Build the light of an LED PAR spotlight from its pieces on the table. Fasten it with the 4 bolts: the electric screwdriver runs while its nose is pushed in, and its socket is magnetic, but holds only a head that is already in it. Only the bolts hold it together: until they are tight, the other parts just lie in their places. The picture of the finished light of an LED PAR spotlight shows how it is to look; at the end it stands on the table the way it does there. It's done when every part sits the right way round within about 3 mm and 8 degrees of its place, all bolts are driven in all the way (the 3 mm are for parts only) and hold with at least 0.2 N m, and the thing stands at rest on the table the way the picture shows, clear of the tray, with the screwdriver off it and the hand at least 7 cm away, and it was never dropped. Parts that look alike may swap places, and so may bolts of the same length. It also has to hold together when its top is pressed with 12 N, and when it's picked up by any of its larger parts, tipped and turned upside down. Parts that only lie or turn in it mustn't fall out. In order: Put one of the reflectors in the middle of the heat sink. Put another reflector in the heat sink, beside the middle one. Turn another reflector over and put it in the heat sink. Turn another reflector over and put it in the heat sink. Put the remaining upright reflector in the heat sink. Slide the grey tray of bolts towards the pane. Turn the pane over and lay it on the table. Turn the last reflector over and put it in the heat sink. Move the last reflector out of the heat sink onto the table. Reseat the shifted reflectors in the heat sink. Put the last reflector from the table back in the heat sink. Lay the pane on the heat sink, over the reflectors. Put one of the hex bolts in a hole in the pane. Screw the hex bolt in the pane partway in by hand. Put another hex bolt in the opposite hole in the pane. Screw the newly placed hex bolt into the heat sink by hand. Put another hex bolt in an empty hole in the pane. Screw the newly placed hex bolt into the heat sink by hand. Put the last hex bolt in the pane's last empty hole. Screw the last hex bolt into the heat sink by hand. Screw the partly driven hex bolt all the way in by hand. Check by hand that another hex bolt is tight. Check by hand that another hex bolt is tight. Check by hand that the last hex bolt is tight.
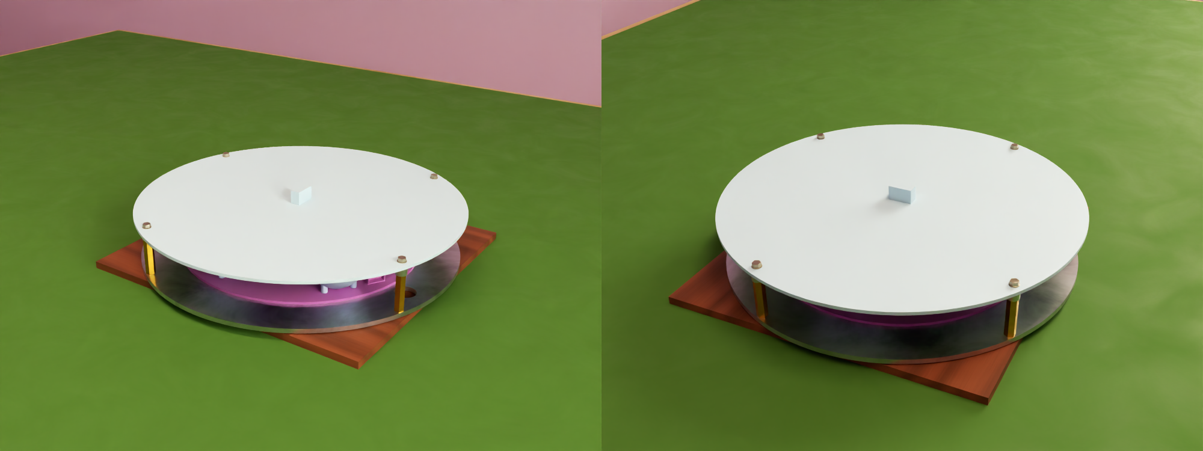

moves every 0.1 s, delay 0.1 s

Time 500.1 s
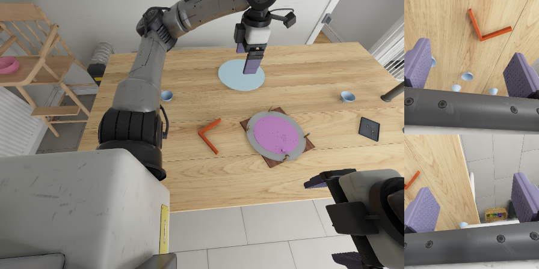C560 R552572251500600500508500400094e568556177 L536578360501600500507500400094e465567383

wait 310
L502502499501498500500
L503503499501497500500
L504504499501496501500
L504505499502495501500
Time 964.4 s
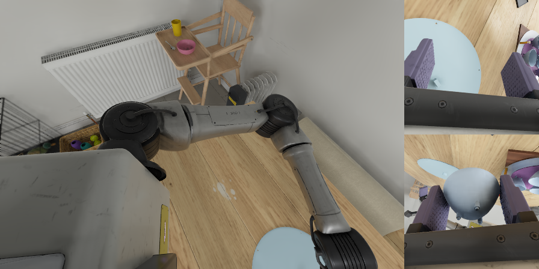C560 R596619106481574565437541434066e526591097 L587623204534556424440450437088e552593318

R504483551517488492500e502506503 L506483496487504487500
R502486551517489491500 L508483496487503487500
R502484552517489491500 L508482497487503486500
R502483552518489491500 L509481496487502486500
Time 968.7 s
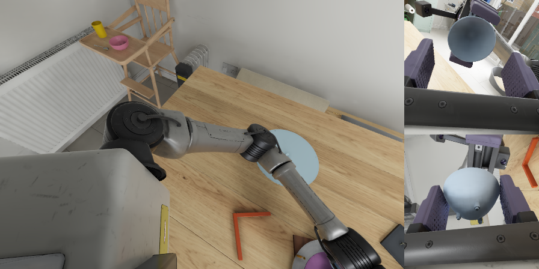C560 R601594186470508595507600494066e540615123 L599596194535474410407477471088e545616307

hold
hold
hold
hold
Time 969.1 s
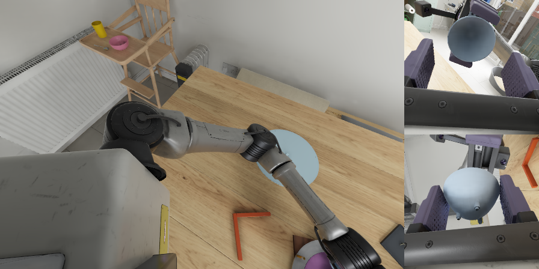C560 R601594186470508595506600494066e540615123 L599596194534474410407477471088e545615308

hold
hold
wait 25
L501499497
L503497490
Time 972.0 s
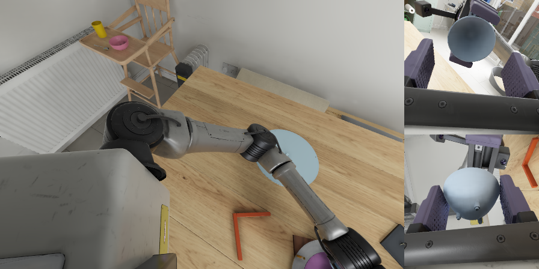C560 R601594186470508595506600494066e540615123 L599596193534474410407477471088e545615307

L505495483501500500500
L507494481
L506494483
L504496488
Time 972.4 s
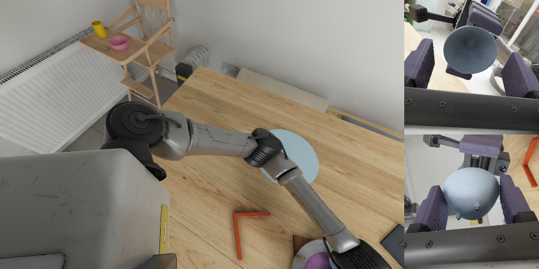C560 R601594186470508595506600494066e540615123 L601593186534475409407477471088e548613301

L503498492
L502498495501500500500
L502499496
L502499497
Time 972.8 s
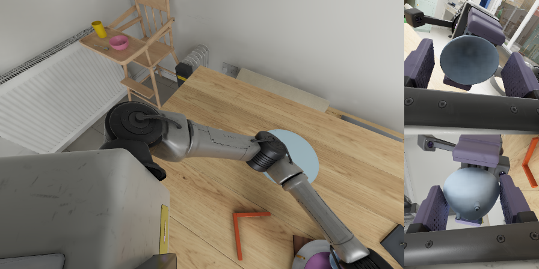C560 R601594186470508595506600494066e540615123 L602592184534476409407478471088e549612298

L501500497
hold
L500500499
L500500499500500500467
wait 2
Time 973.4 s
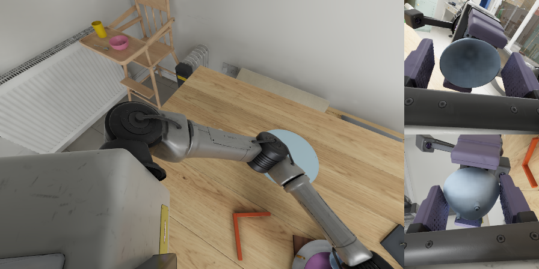C560 R601594186470508595506600494066e540615123 L602592183534476409407477471088e549611297

hold
hold
hold
hold
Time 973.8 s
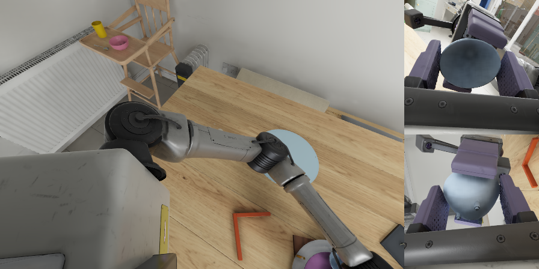C560 R601594186469508595506600494066e540615123 L603593183535476409407477471067e549611297

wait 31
R501500500500500500522
hold
hold
hold
hold
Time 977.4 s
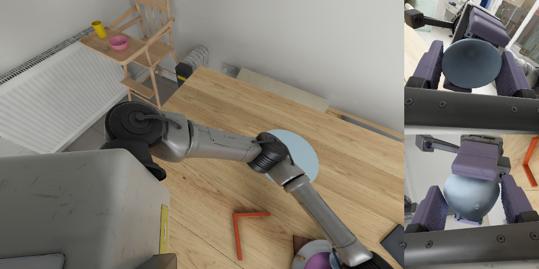C560 R601594186469508595506600494079e540615123 L602592182534476409407477471066e549611297

hold
R501500497 L499500503
R503499490 L497502508
R505499483 L495504512
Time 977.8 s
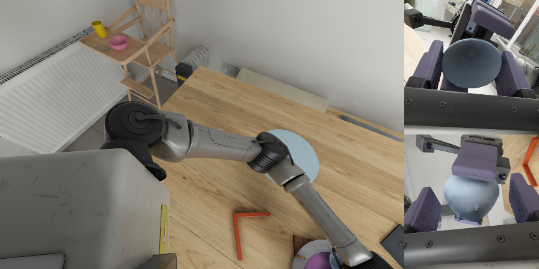C560 R601594185469508595506600494088e540614123 L602592183534476409407477471066e549612298

R506499480 L496505514
R506499483 L496505513502500502500
L496508510506498505500
L495513508511497510500
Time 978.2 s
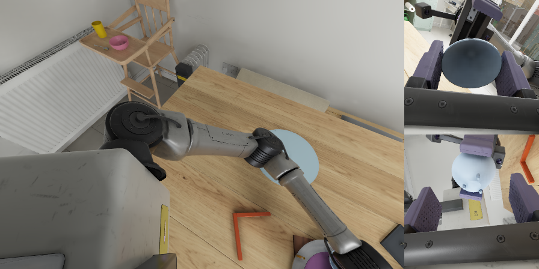C560 R604594178470508595506600494088e540612122 L600595189535478409408476470066e547613304

R500500500 L494521509517496515500
L493525511521495518500
L492527512523494519500
L491528513524494520500
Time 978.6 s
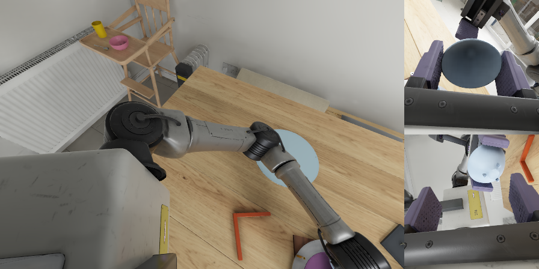C560 R604594178469508595506600494088e541612122 L598604193543510410416466457066e547611309

L491527514524494520500
L491527514524493519500
L491526514524491519500
L490526514524490518500
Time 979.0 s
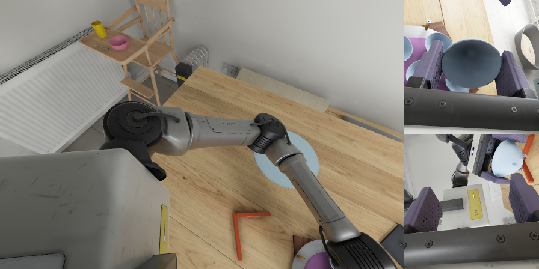C560 R604594178469508595506600494088e541612122 L594615198542550425432463437066e551603310

L491526515525489517500
L491526516525489517500
L490525516525488517500
L489524516524488515500
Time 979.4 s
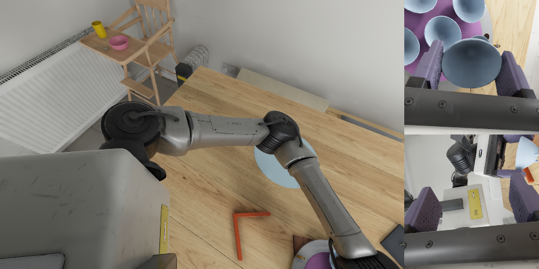C560 R604594178469508595506600494088e541612122 L590626205535582454451475416066e555595304

L489524516523488514500
L490524515521489513500
L492522511516492510500
L494518507511495507500
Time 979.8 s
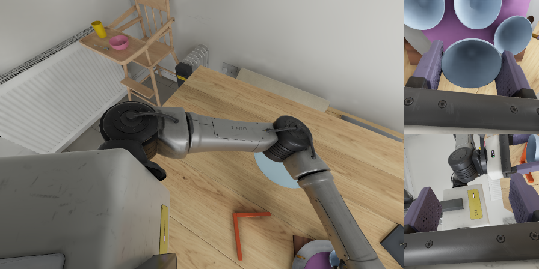C560 R604594178469508595506600494088e541612122 L586636211523597488469495405066e556593296

L495515504506497504500
L498511502
L500508501501500501500
L501505500
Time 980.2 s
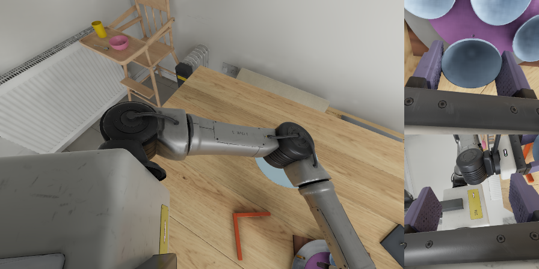C560 R604594178469508595506600494088e541612122 L584642213518598496473501404066e556594294

L500504500
L500503500
hold
hold
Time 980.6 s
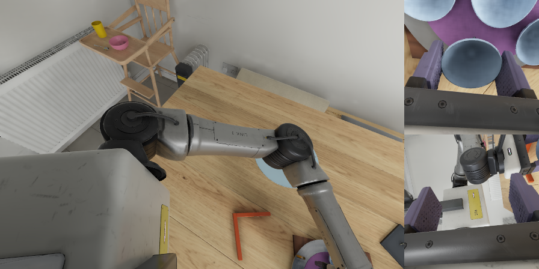C560 R604594178469508595506600494088e541612122 L585643213518598496472501404066e556595294

hold
hold
hold
L500500500
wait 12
L499501500501499498500
L498504500502498495500
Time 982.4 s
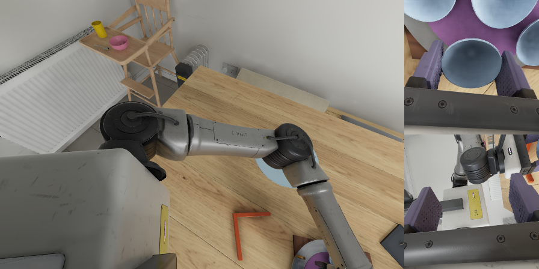C560 R604594178469508595506600494088e541612122 L585644213519598497473502404066e556595294

L497506500503498494500
L497508500504498493500
L497508500504499494500
L498509500503499495500
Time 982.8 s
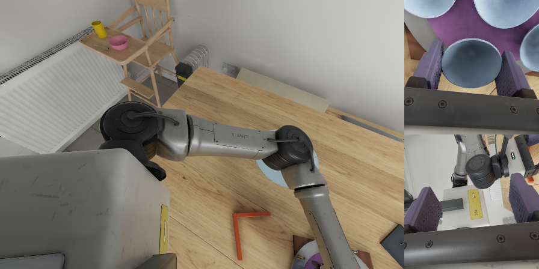C560 R604594178469508595506600494088e541612122 L583646213528596502476509403066e556595292

L499508500502499497500
L500507500
L500505500
L500503500
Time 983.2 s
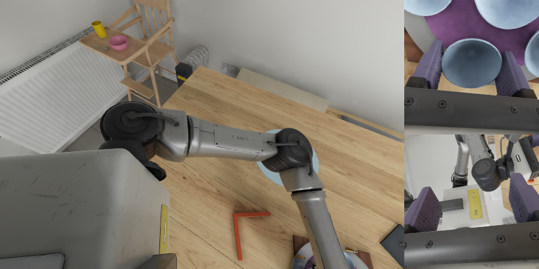C560 R604594178469508595506600494088e541612122 L583649213530595504477512403066e556596292

L500502500
L500502499
hold
L498501501
hold
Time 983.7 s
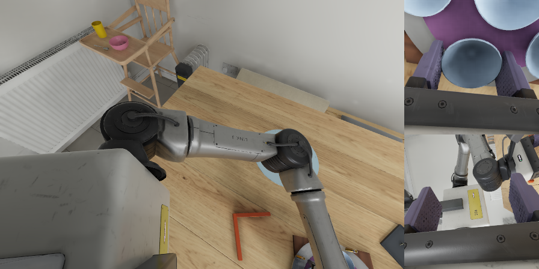C560 R604594178469508595506600494088e541612122 L583650213531595504477512403066e555597292

L498502499
hold
L497502500
L497501500500500500500
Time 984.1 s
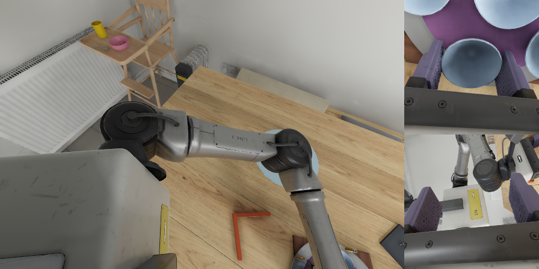C560 R604594178469508595507600494088e541612122 L583650213531595504477512403066e555597292

L498501499
hold
L498501500
hold
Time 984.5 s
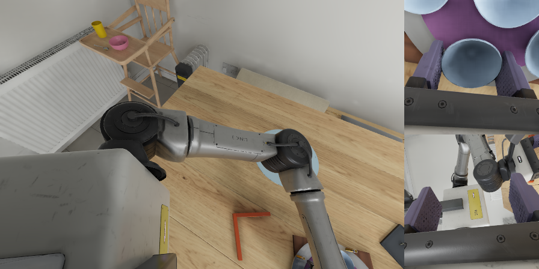C560 R604594178469508595506600494088e541612122 L583650213531595504477512403066e555597291

L499501500499500502500
L500502500498500504500
L500502500497500506500
L500502501496500507500
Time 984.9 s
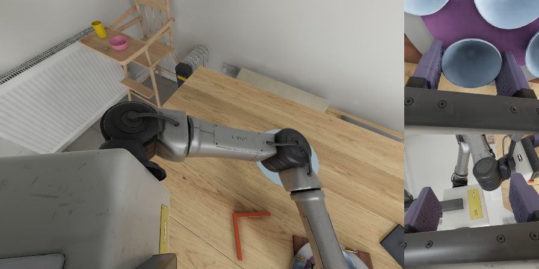C560 R604594178469508595506600494088e541612122 L583650213527596502477508403066e555597292

L500502501496499507500
L500502501496498506500
L500502501497497506500e497507502
L500502501498500504500
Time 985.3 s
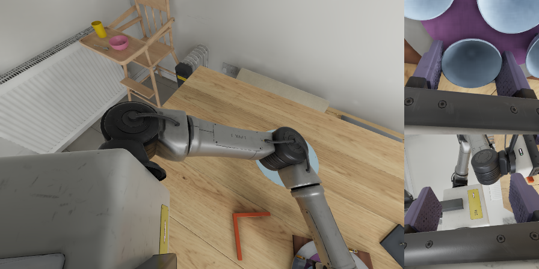C560 R604594178469508595507600494088e541612122 L583650213518598497478501402066e555599294

L501502500499505503500
hold
L500503500500499500500
L499502501500496499500
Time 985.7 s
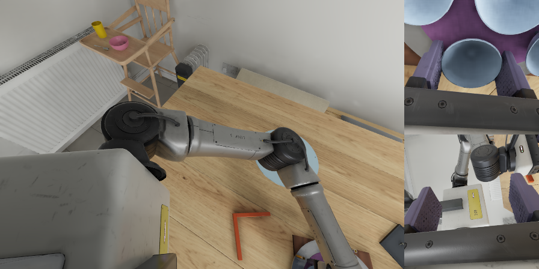C560 R604594178469508595506600494088e540612122 L584651213515599496475499403066e554600294

L499503500500500499500
hold
L499503500501501500500
L499503500501499499500
